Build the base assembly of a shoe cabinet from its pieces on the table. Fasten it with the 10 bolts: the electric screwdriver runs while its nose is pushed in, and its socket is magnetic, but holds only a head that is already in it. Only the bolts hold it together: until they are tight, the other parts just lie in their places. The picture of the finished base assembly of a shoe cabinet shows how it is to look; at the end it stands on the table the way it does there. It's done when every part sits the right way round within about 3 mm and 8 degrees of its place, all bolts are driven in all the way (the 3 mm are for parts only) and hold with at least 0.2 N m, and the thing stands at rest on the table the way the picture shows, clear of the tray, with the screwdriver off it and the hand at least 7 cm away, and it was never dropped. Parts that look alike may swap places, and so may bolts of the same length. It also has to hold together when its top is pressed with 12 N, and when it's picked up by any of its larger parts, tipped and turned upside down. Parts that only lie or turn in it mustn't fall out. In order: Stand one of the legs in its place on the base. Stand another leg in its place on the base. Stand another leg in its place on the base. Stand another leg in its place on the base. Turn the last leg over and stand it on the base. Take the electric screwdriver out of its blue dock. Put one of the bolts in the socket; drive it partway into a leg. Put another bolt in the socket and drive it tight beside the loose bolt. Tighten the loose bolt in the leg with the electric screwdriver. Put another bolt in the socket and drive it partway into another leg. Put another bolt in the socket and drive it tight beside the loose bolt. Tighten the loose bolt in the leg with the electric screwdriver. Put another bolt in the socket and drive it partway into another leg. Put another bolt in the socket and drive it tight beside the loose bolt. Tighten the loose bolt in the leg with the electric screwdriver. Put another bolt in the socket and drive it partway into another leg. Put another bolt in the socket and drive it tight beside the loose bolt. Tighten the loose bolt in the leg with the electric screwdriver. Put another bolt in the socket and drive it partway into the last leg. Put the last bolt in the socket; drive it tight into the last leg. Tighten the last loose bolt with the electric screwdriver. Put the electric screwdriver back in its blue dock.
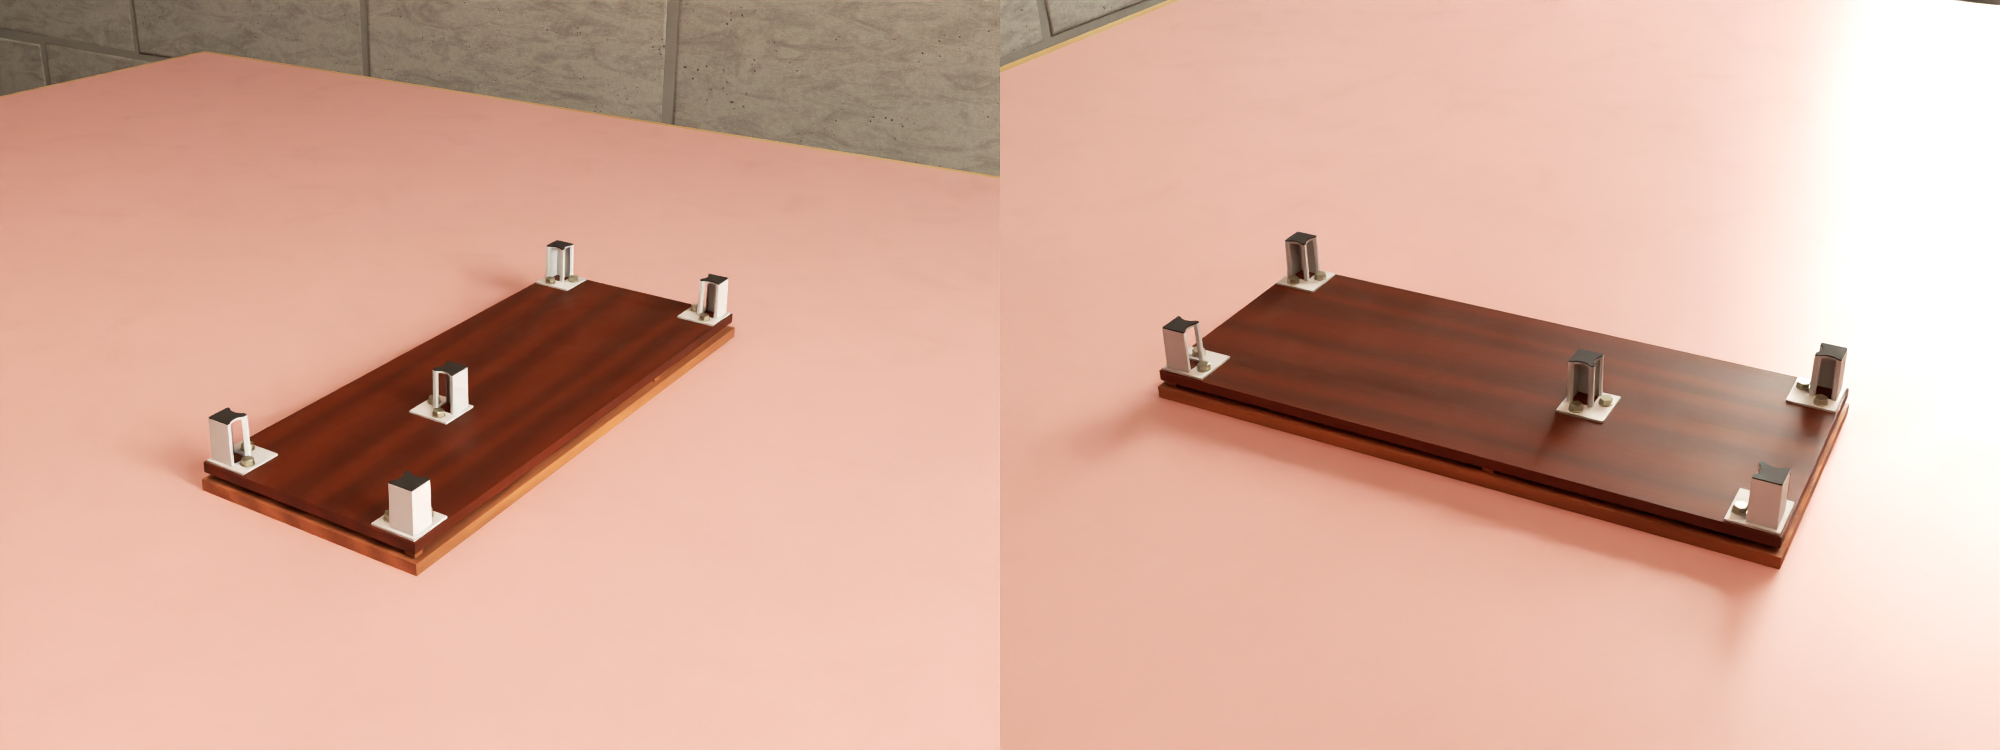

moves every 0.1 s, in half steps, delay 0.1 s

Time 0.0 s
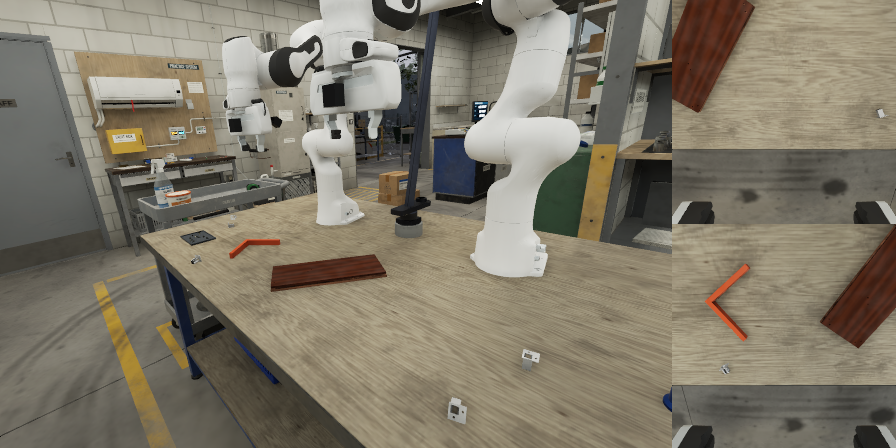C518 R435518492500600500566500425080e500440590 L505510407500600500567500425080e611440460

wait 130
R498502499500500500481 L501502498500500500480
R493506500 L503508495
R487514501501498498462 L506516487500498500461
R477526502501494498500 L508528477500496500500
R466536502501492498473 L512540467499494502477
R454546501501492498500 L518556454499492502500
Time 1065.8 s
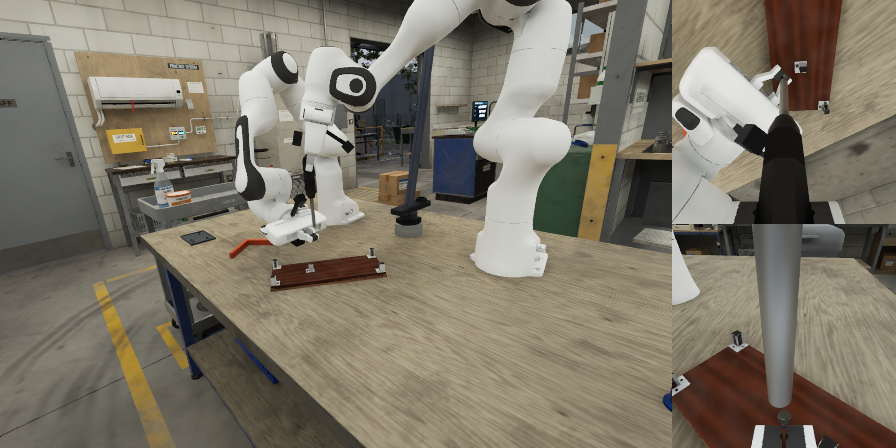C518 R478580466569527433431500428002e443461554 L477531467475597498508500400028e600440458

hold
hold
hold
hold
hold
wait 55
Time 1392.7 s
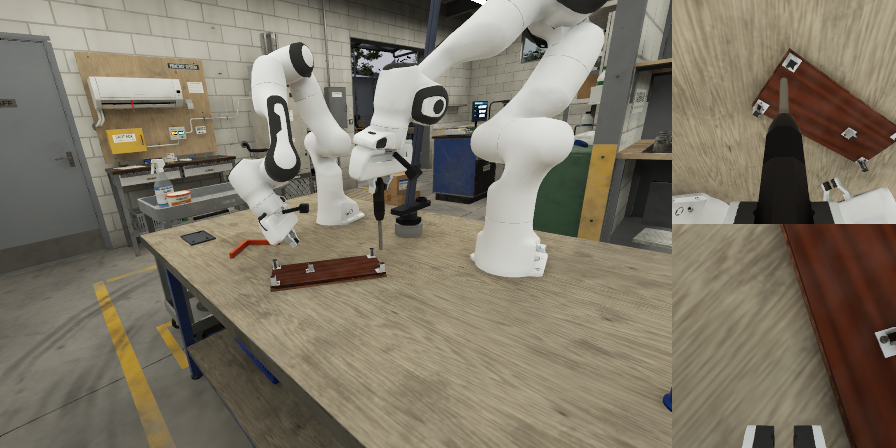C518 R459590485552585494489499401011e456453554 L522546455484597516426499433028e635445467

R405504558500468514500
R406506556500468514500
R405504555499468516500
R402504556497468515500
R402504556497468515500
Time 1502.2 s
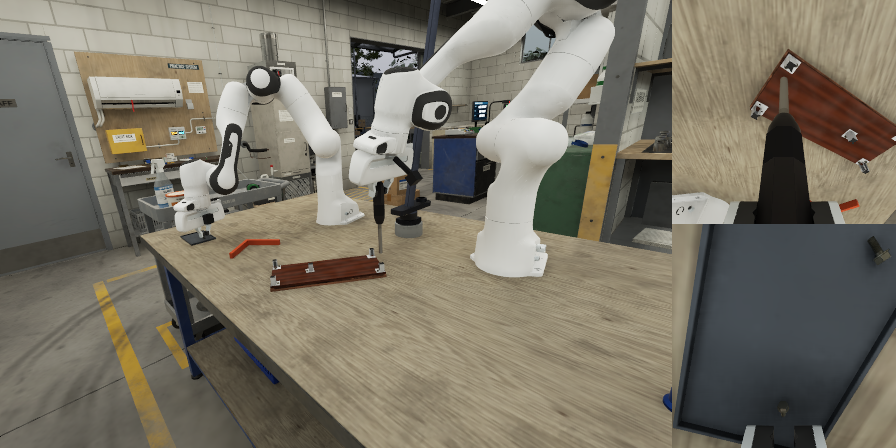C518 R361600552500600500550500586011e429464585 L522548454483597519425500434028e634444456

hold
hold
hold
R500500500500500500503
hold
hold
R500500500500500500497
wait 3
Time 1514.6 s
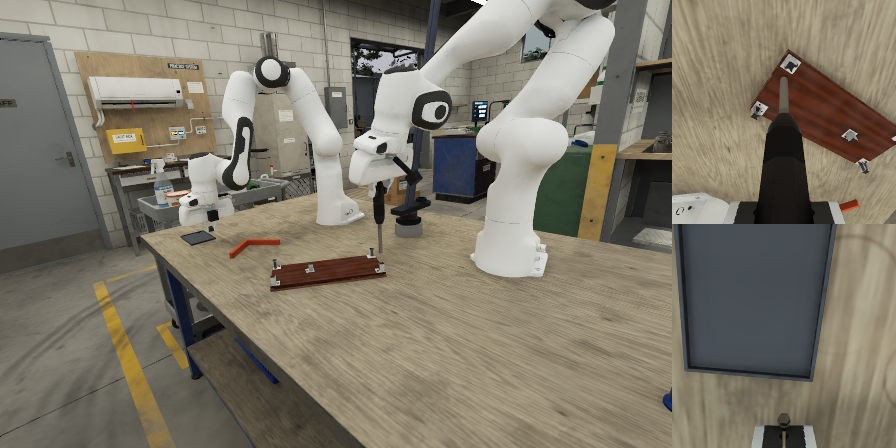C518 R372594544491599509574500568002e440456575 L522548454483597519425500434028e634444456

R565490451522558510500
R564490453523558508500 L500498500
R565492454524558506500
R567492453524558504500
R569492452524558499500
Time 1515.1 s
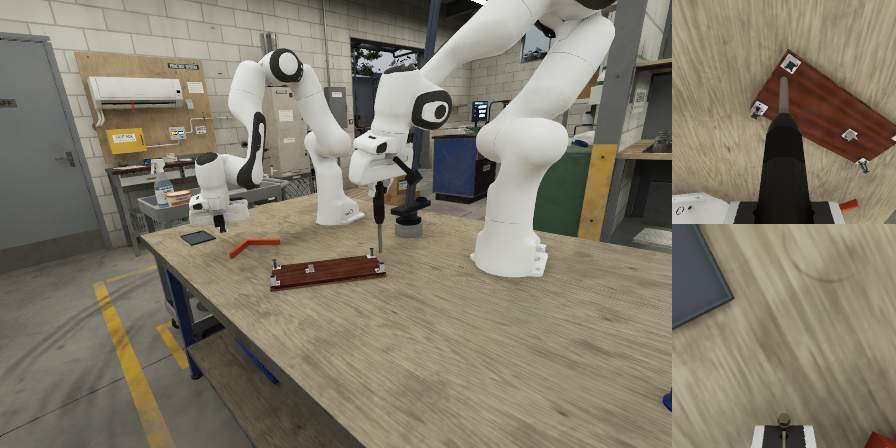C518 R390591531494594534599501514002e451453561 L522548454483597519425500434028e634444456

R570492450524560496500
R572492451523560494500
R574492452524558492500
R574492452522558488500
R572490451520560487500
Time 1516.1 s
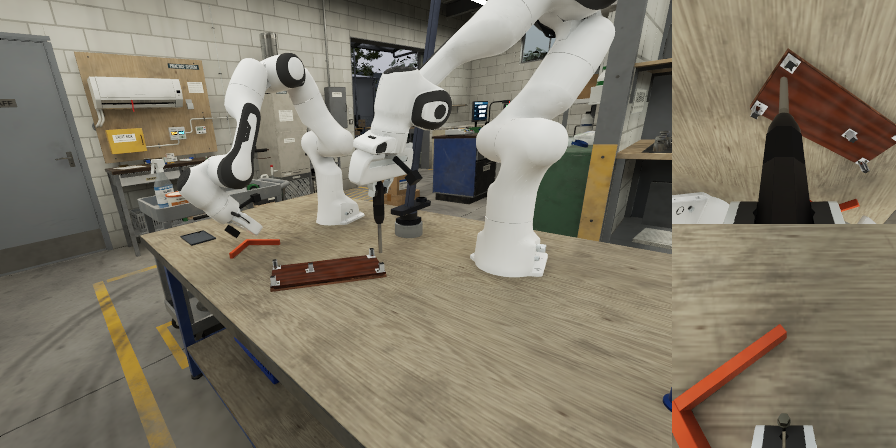C518 R428586506556572541558501419002e450460548 L521548455483597519425500434028e632443456

R568492446508562477500 L451474513500508500500
R568490446505560474500 L432466520500510500500
R567488448502562475500 L417458525502512501500
R567488448499562476500 L410452528501514503500
R569490445497562475500 L407448526501514503500
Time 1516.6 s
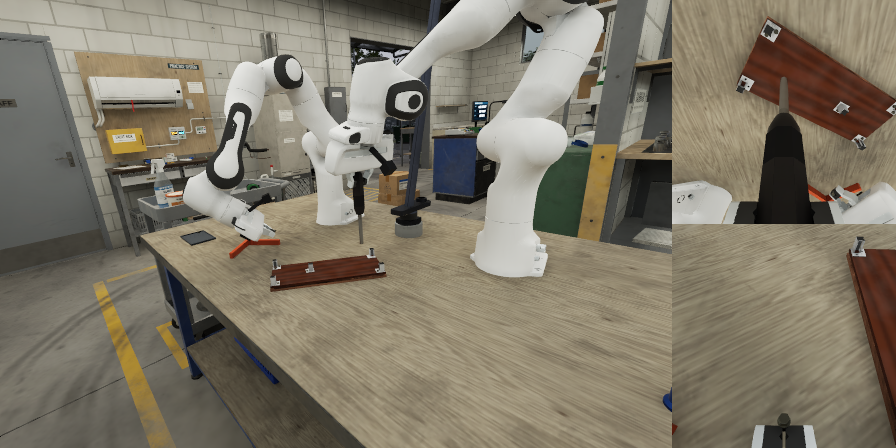C518 R446584493583556506507501400002e449460549 L505540459485597520420500441028e617440454

R566490445495562475500 L408450524501512503500
R565490444492562476500 L411454523502512501500
R562488445490560479500 L424466522502510501500
R563488448489558481500 L439482517502508501500
R557488449489550483500 L459496512501506503500
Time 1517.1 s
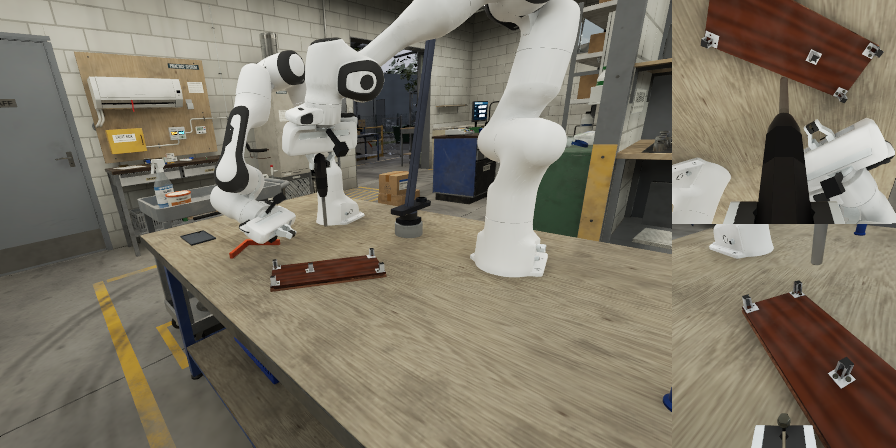C518 R462582480584539462459500409002e450458551 L484529465487597522414500449028e602439454

R552492453490540489500 L475506505
R544494457493528493500 L489510502
R537496465496518495500 L497510501
R526498471497510498500 L500506500
R519502481 L500502500
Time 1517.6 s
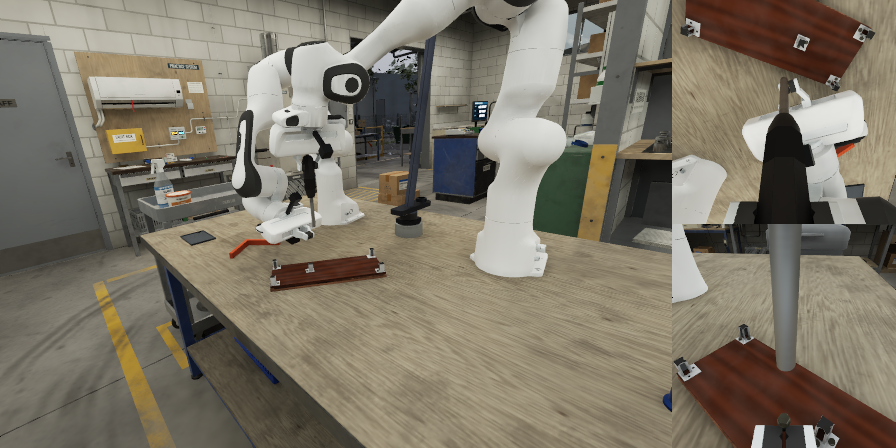C518 R476579468570528435432501427002e454457549 L477531467487597522412499452028e596440454

R509504489
hold
hold
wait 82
L500502500
L503514499
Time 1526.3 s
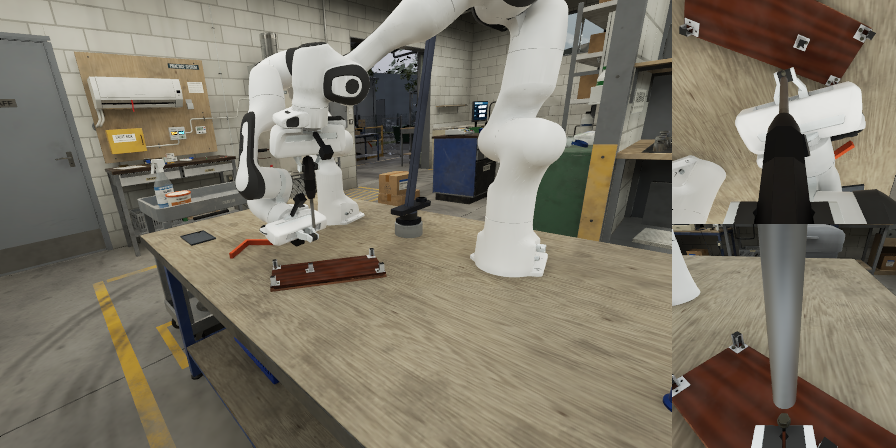C518 R477580466570527434431500428002e454458548 L478531467487597522412499452028e596440454

L504524500501500503500
L504520500
R500498500 L503508499
hold
hold
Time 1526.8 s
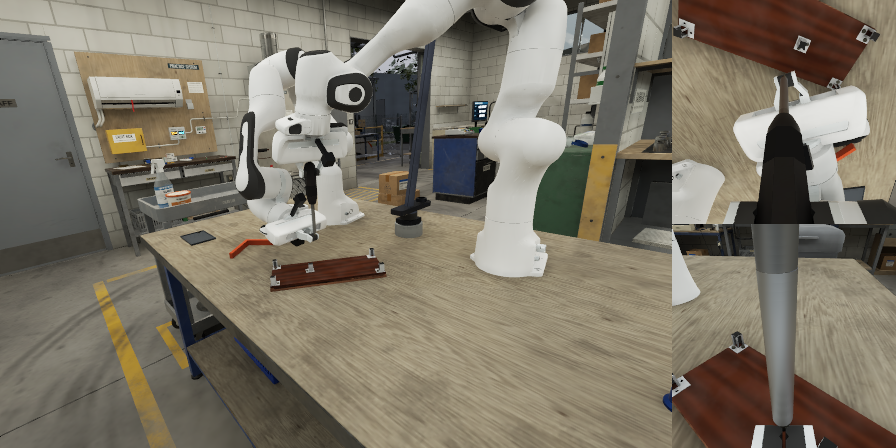C518 R477580466570527434431500428002e454458548 L478535467485596523413498452028e595440454

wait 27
L500500500
L500502500
hold
L500502500
hold
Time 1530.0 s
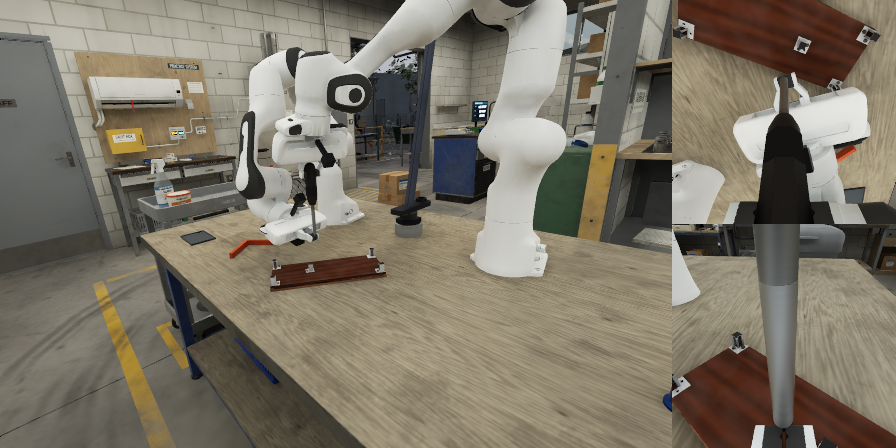C518 R477580466570527434431500428002e454458548 L478535467485596523413498452028e595440454

hold
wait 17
L500500500502496501500
L500502500502484501500
L500502500502470501500
L500500500500458500500
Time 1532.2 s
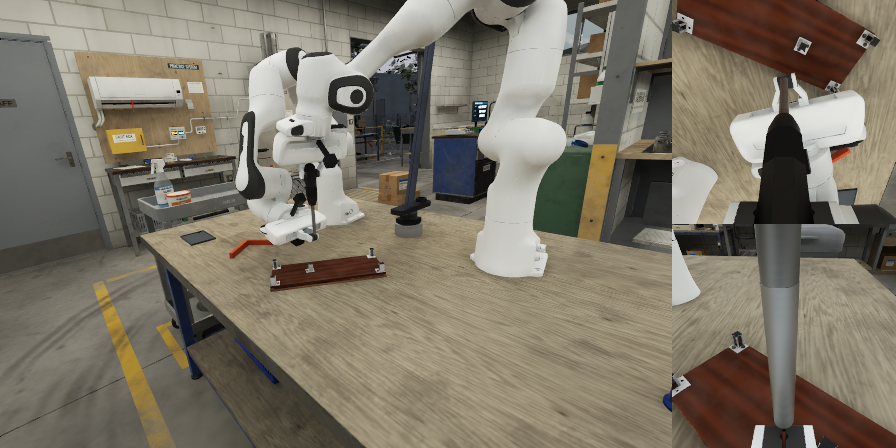C518 R477580466570527434431500428002e454458548 L478536466483596522417498445028e595440454

L500500500501452498500
L500498500503448499500
L500498500503446499500
L499498502503444499500
L499498502503442499500
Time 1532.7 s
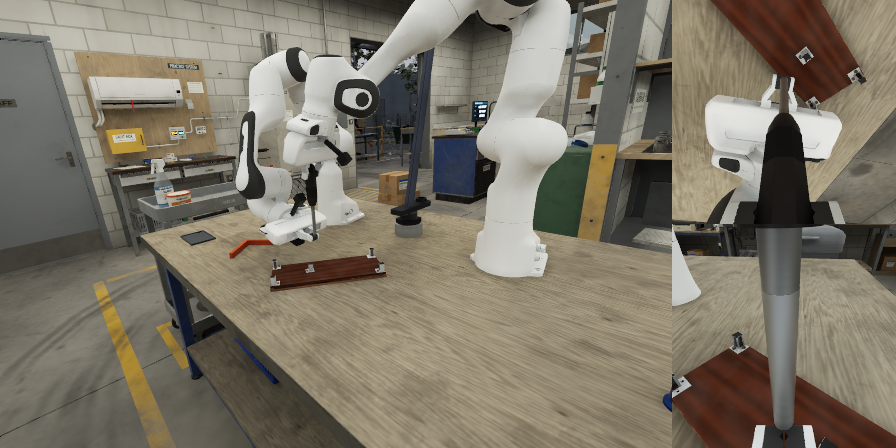C518 R478580466570527434431500427001e454458548 L478536466475596512451499413028e598440455

L500498500503444499500
L502498501503446499500
L500498500504446500500
L499498502503454499500
L499498502503480499500
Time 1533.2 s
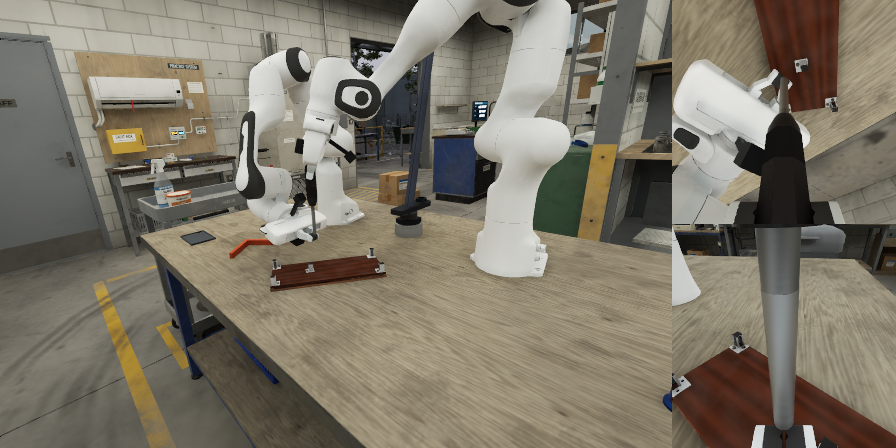C518 R477580466570527434431500427002e454458548 L478536466471596499500499400028e599440457

L501498503503512499500
L501498503503538499500
L501498503503550499500
L499498502503556499500
L501498503500558500500
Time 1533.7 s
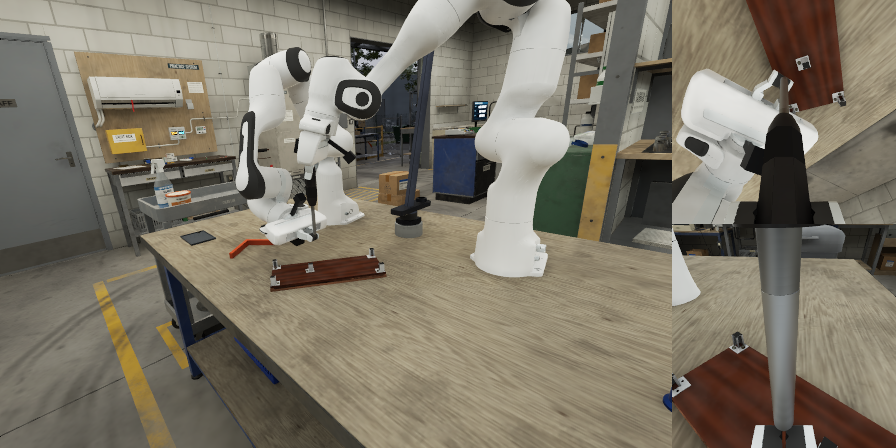C518 R477580466570527433431500428001e454458548 L478536466473596507472499404028e598440456

L502498501500558500500
L502498501500558500500
L500498500501558498500
L502498501501556498500
L502498501500554500500
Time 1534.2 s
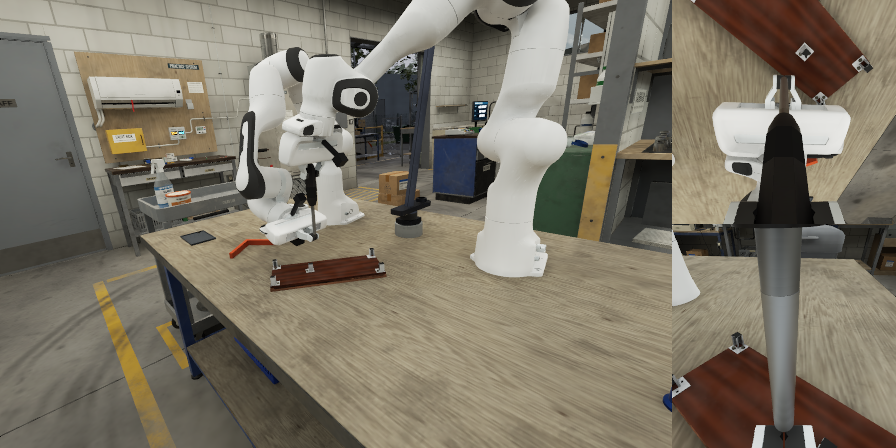C518 R478580466569527433431500428001e454458548 L478536466479596518430499428028e597440455

L502498501500544500500
L501498498501524498500
hold
L500500500
hold
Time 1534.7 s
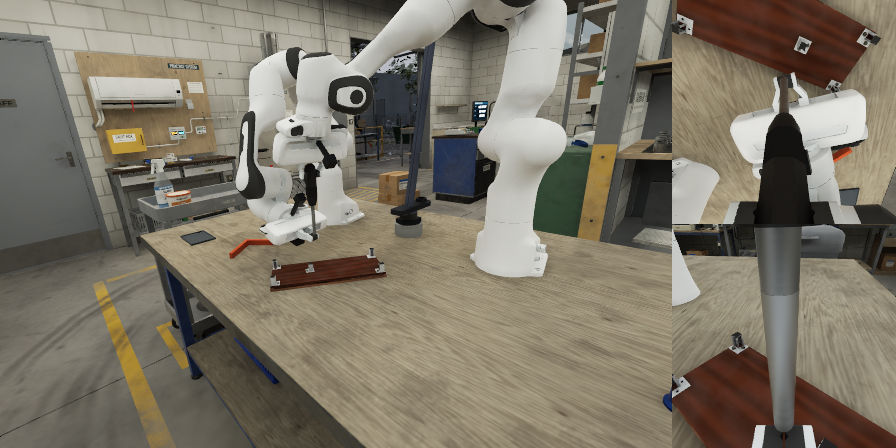C518 R478580466570527434431500428001e454458548 L478536467484596522414498448028e595440454

hold
hold
hold
hold
hold
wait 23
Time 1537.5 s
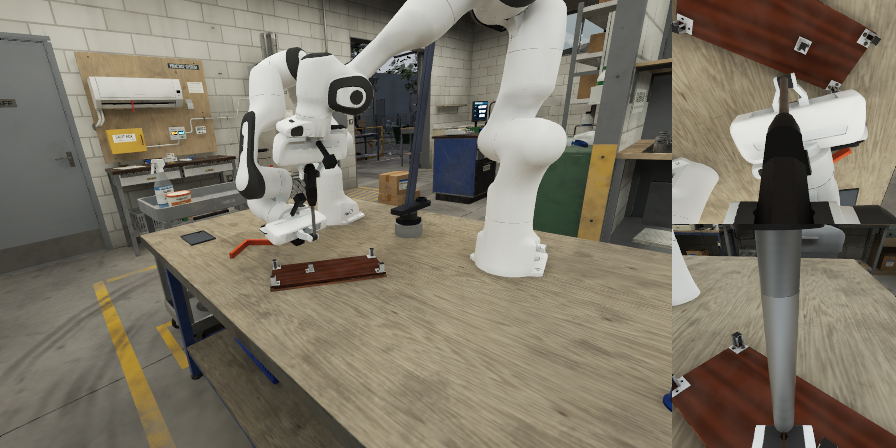C518 R478580466570527433431500428001e454458548 L478536466484596523415498448028e595440454

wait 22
L500496500
R500500500500500500514
R500502500500500500513
L500498500502500501500
hold
R499500502 L500496500
R497500505 L503490499500502500500
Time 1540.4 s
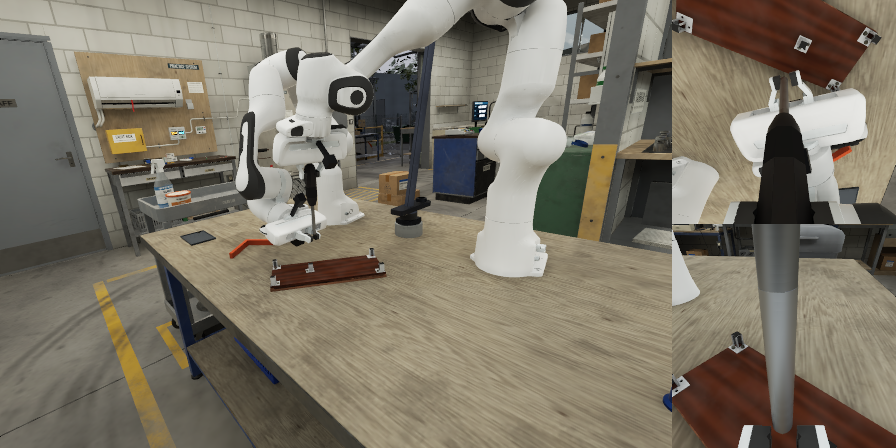C518 R477580466570527433431500428014e454458548 L478536467484596523415498448028e595440454

R496502509 L507484500498504499500
R503504514503500502500 L518482502498506499500
R514510516507502507500 L534480506501512498500
R535514513510504511500 L556480510501520498500
R555520511513506513500 L575482513499528497500
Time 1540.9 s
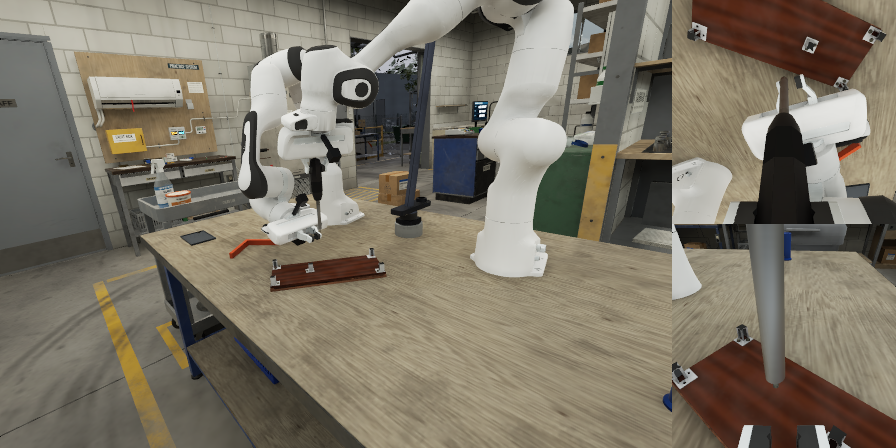C518 R480582469567533434430500429014e457456548 L485532468487596524410499456028e603439454

R574524507518506516500 L593490515498534499500
R584526507521506519500 L604498515498536499500
R583532504520506517500 L604506515499536497500
R570536502515506514500 L596514514499534497500
R550536499511504509500 L576532511499528497500
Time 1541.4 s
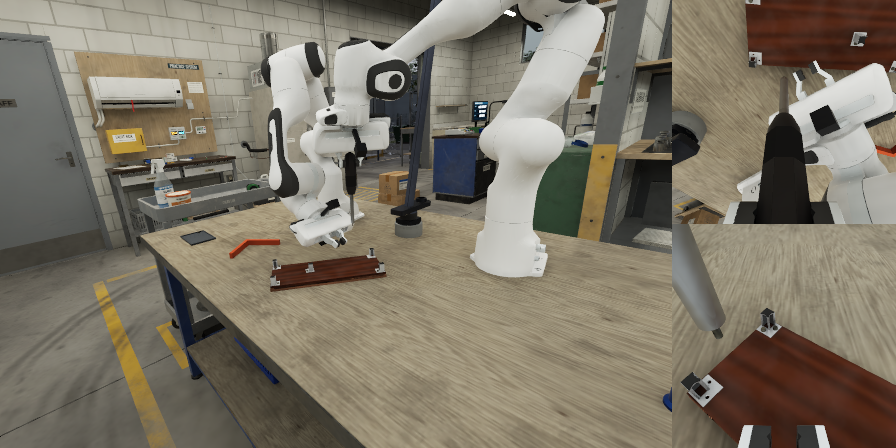C518 R499590471558552436426500433014e466456543 L510532472495596526401499487028e625441453

R533534500507502507500 L557548508499520497500
R514530500 L536562504499512497500
R503524502 L518564502500506500500
R497516501 L504560500
R500510500 L500546500
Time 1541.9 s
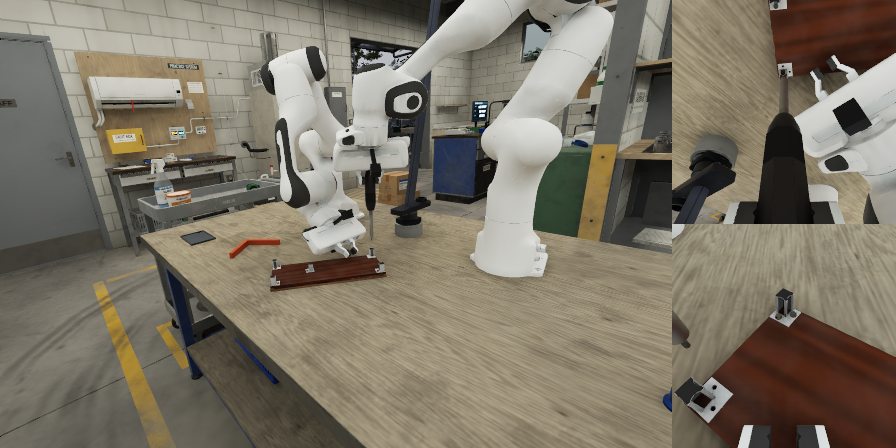C518 R504597471555555438425500434014e466460537 L519547473499597526400499497028e623441452

R501506498 L500530500
R500506500 L501516498500500500500
hold
R500504500 L500500500
R500504500
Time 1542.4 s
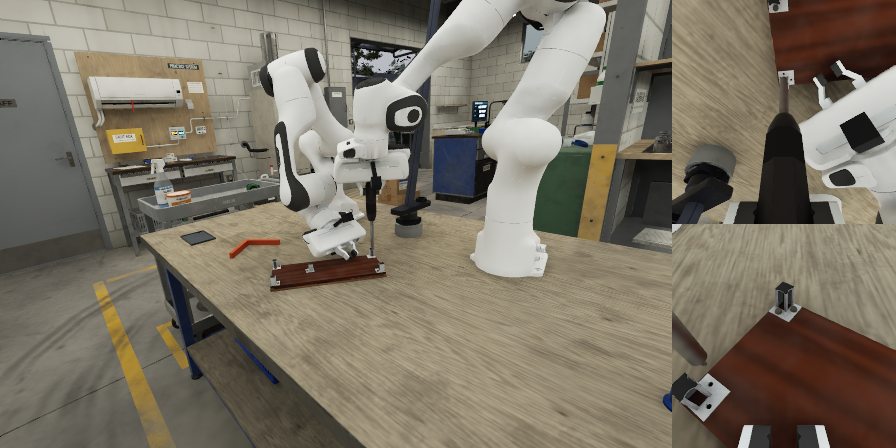C518 R504598471555555438425500433014e465461536 L519552473499597526400500497028e620440452

R500504500
R500502500
hold
hold
hold
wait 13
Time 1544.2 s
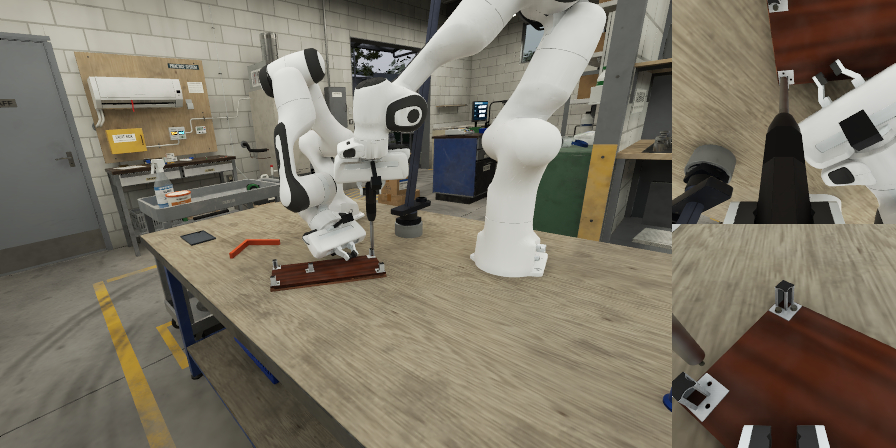C518 R504598471555555438425500434014e465462536 L519552473499597526400500497028e620440452

hold
hold
hold
hold
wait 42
L500508500502500501500
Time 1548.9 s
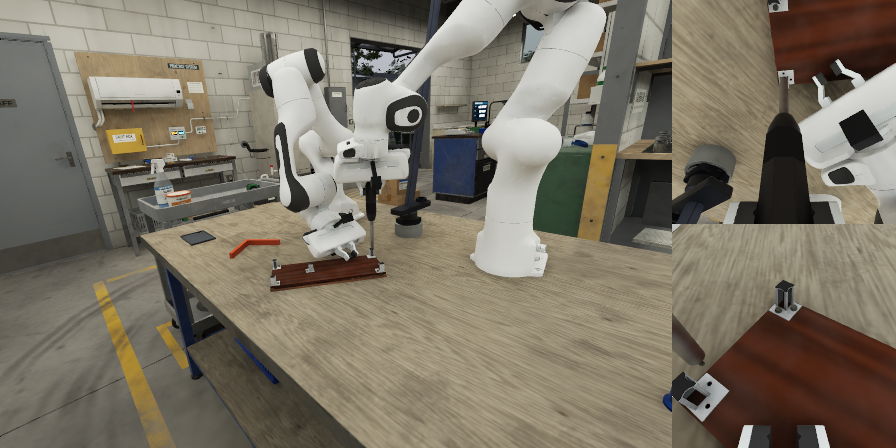C518 R504598471555555438425500434014e465462536 L519552473499597526400500497028e620440452

L500522500504500500500
L503532499506500499500
L501524498504500500500e476498489
hold
L500500500
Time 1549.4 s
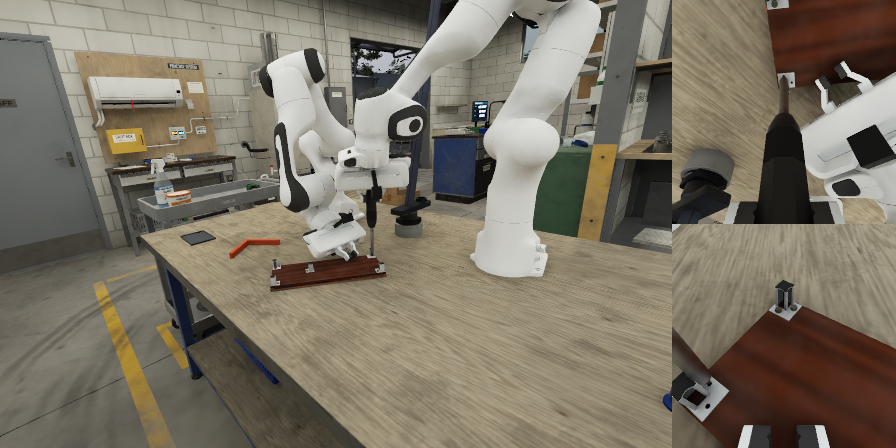C518 R504598471555555438425500434014e465462536 L519557473498596529400499497028e615440451

hold
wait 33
L499500497501500498500
L500500496503500499500
L500502496503500499500
L500504500
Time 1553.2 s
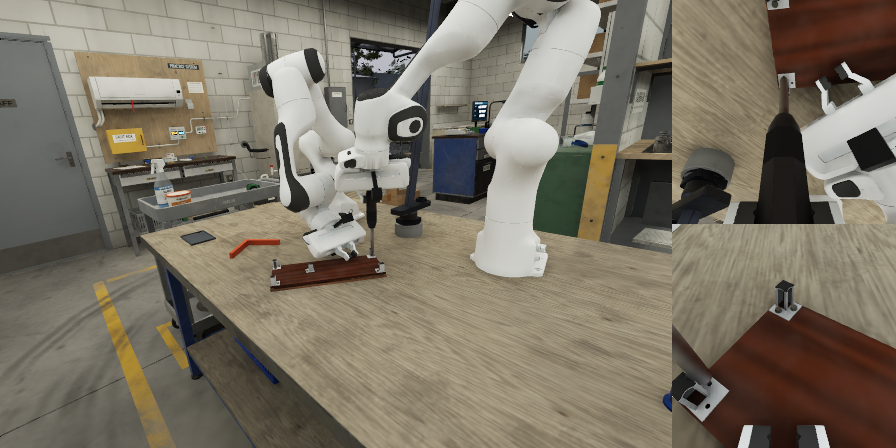C518 R504598471555555438425500434014e465462536 L519557472499595530400499497028e614440451

hold
L500502500
hold
hold
L500500500
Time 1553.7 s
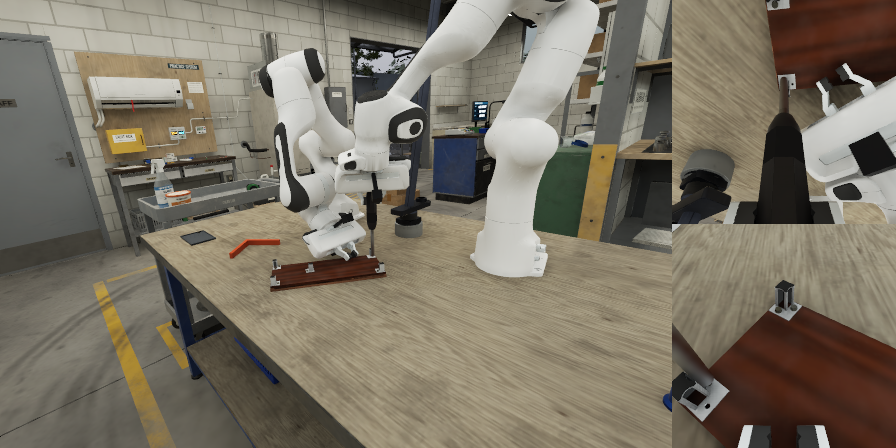C518 R504598471555555438425500434014e465462536 L519558472499595530400500497028e613439451

L500502500
hold
L500502500
L500502500
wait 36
L500504500
L500508500
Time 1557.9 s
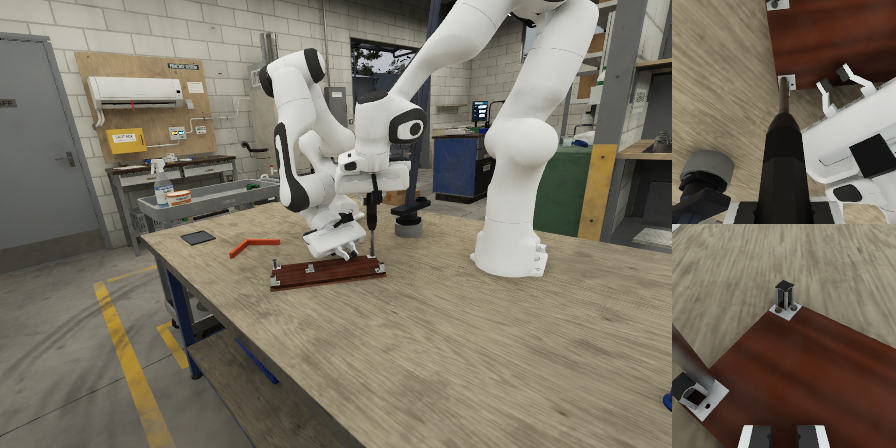C518 R504598471555555438425500434014e465462536 L519559472499595531400500497028e613439451

L500510500
L500510500
hold
hold
hold
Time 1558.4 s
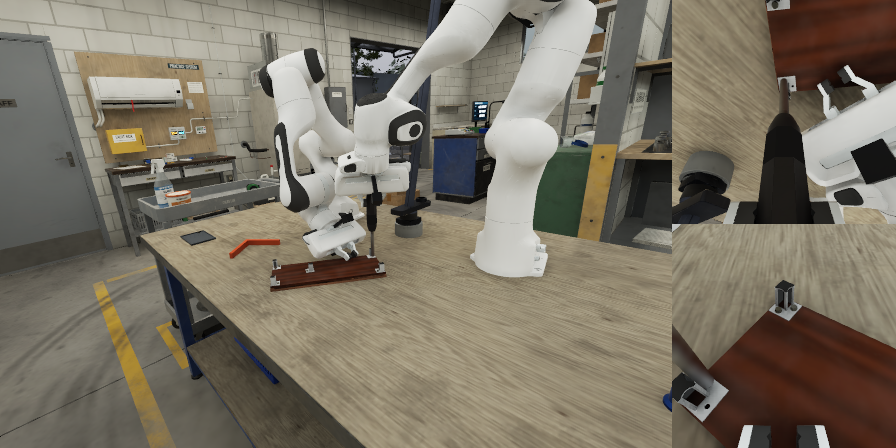C518 R504598471555555438425500434014e465462536 L519560472499595531400500497028e612439451

hold
hold
L502506501
hold
hold
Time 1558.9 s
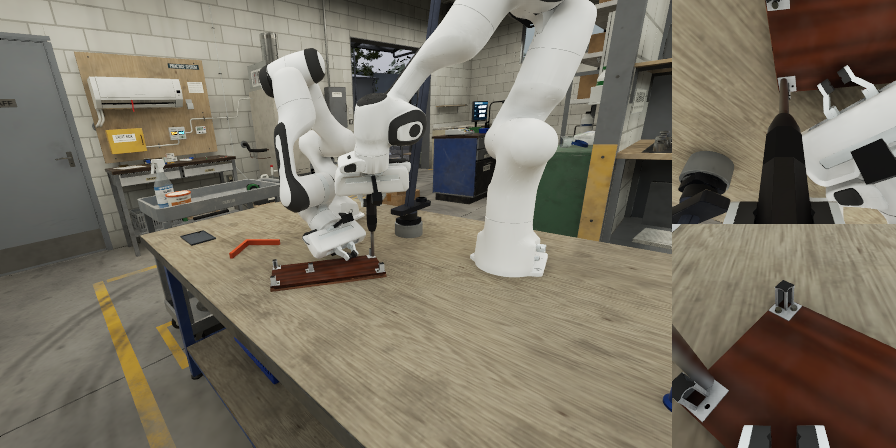C518 R504598471555555438425500434014e465462536 L519560472499595531400500497028e612439451

hold
hold
L500502500
L500500500
L500498500
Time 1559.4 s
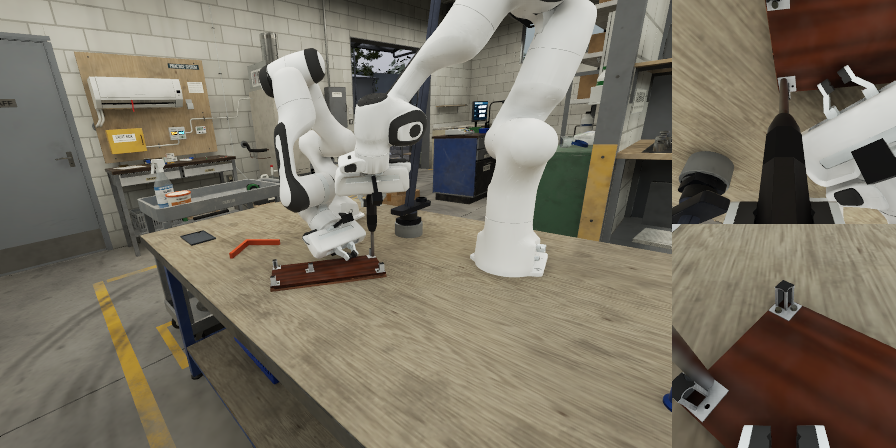C518 R504598471555555438425500434014e465462536 L519560472499595531400500497028e612439451

hold
L502500501
hold
L500500500
hold
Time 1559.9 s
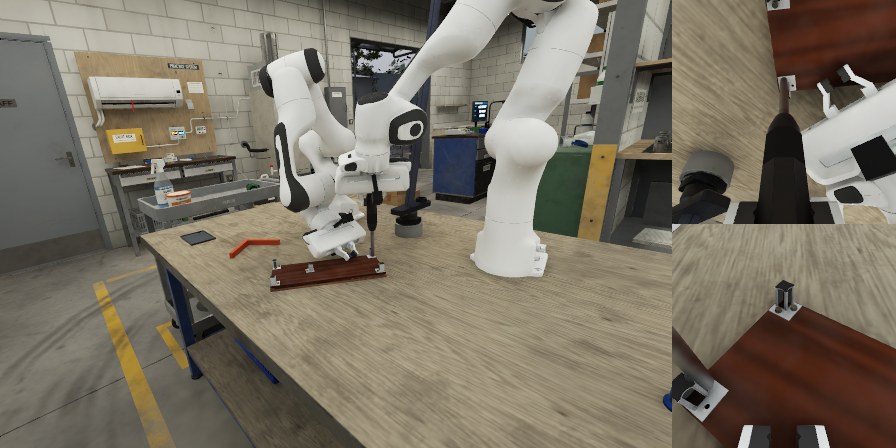C518 R504598471555555438425500434014e465462536 L519559473499595530400500497028e613439451

hold
hold
hold
hold
hold
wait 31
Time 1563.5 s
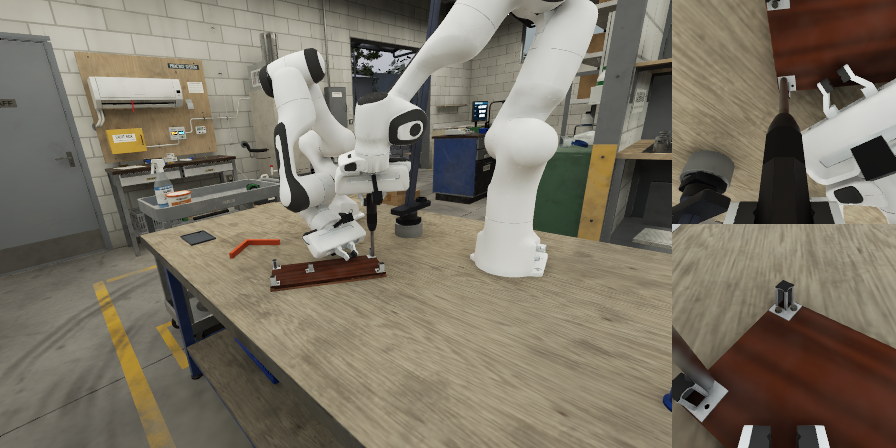C518 R504598471555555438425500434014e465462536 L519559472499595531400500497028e613439451

hold
hold
hold
hold
hold
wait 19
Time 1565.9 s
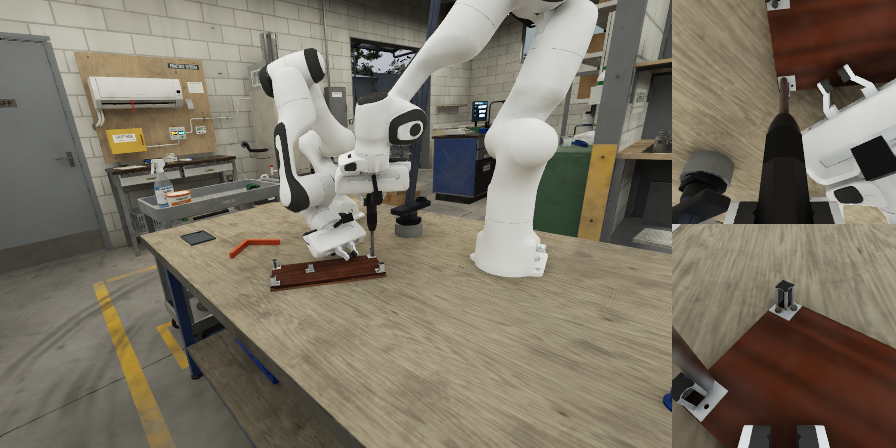C518 R504598471555555438425500434014e465462536 L519559472499595531400500497028e613439451

L500498500
L500494500
L501488498
L499480497
L499468497
R499500502 L499460497
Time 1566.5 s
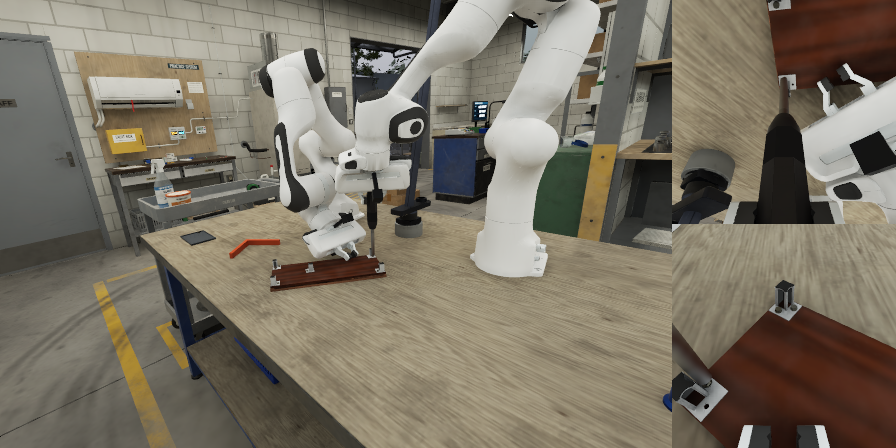C518 R504598471555555438425500434014e465462536 L519557472499595530400500497028e615440451

R497494501 L499456497
R493482503502500501500 L499460497
R484468506502498501500 L498466499
R470460514502494501500 L498476499
R453462524503488502500
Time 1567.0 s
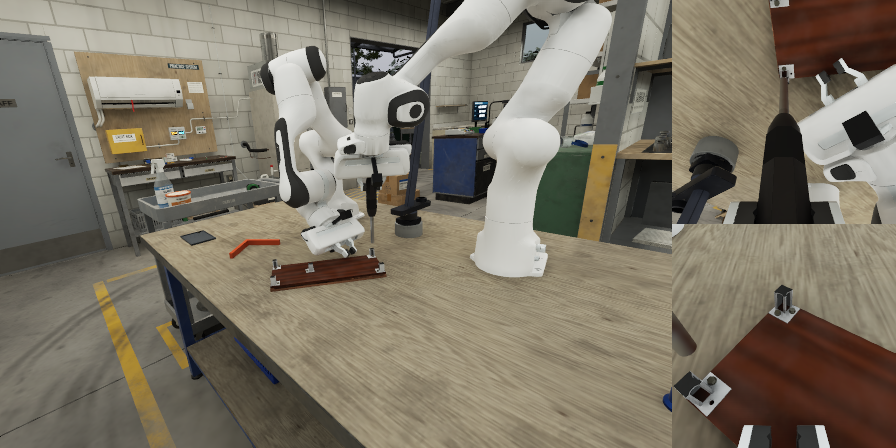C518 R501594472556556439426500433014e467457541 L519547472499595530400500497028e624441450

R438468536506480506504
R422480547506472509500 L501498498
R413490553508464510500
R409500560510458514500
R408504562509454515500
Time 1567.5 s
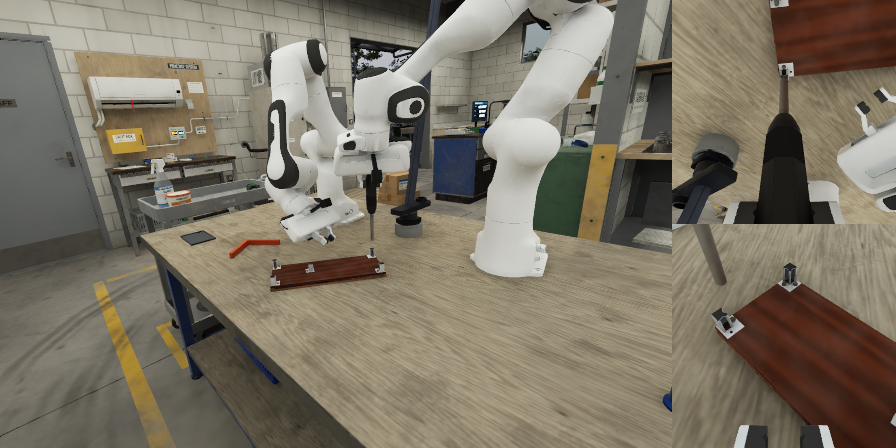C518 R485588482563562453441500420018e467451551 L519546471499595530400500497028e624441450

R407506566509454515500
R407506566508454517500
R407506563505454518503
R405506562504454517500
R404506564502456518496
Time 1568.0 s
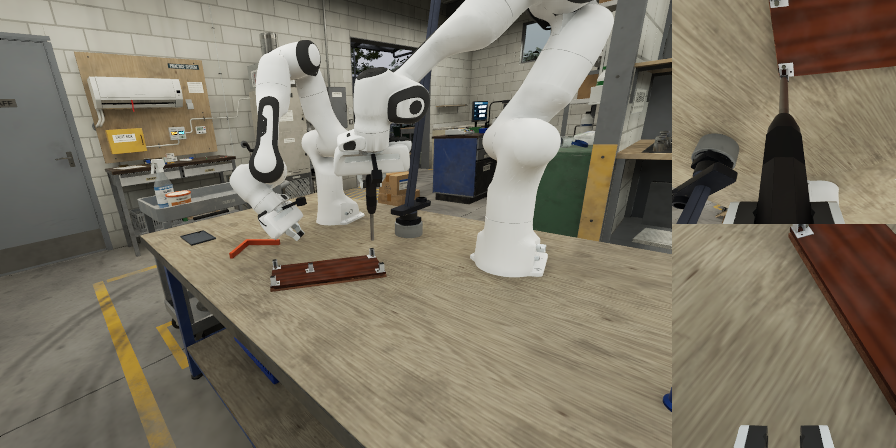C518 R458589500565575488482499402021e461450557 L519546472499595530400500497028e624441450

R402506563502456518500
R403504561500454519500
R405504562498454518500
R405506562498454518500
R403508561497454519500
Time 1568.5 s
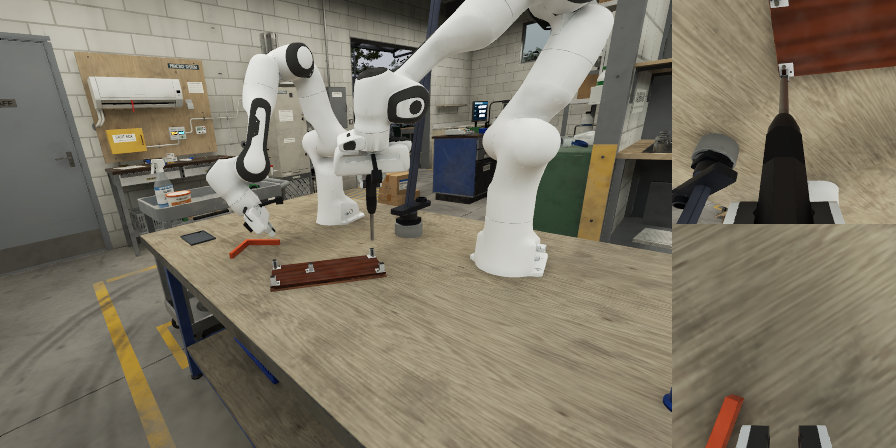C518 R433590516553584512523499403016e456451560 L519546472499595530400500497028e624441450

R403508561495454518500
R404506564494454517500
R403506561492454516500
R404504560490454515500
R407504559489454514500
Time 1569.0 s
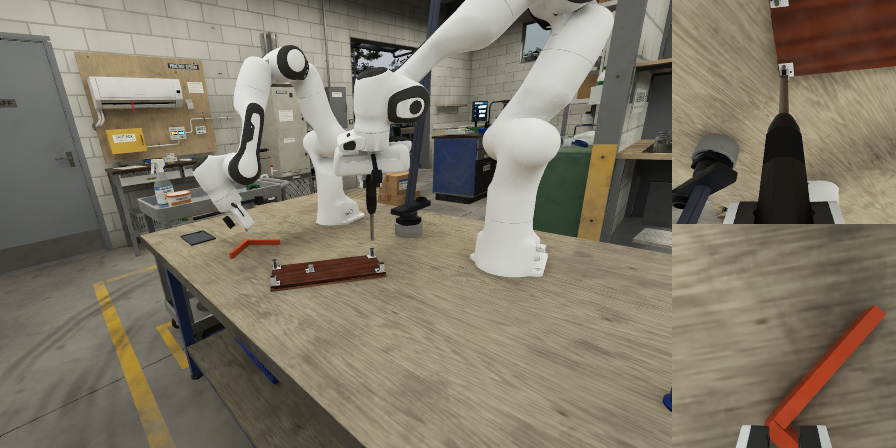C518 R410591531534591523557500418016e453451562 L519546471499595530400500497028e624441450

R406504561489456514500
R405504558487456513500
R404504557485454512500
R404504560483454511500
R406506561485454509500
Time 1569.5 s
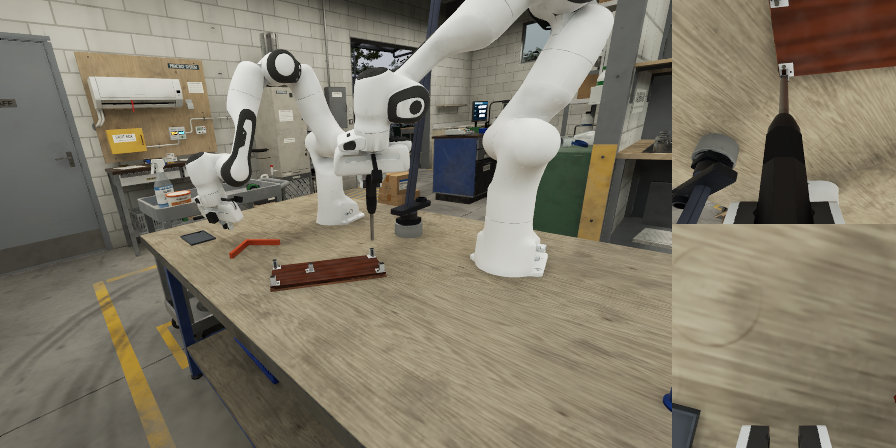C518 R383592547512597521588499452016e445454568 L519546472499595530400500497028e624441450

R403504558483456508500
R403504558483456508500
R404506560482456505500
R410510558483458504500
R421516552484464502500
